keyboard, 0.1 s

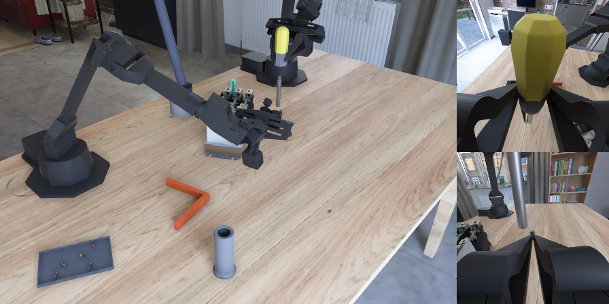R 130 512 976, 54 21 82, 84 -1 -55, 2. L 126 357 989, -45 50 -74, -86 0 52, 30. Camera 664, 0 54 84, 100 1 0

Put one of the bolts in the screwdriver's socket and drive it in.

R> x2 L> x10
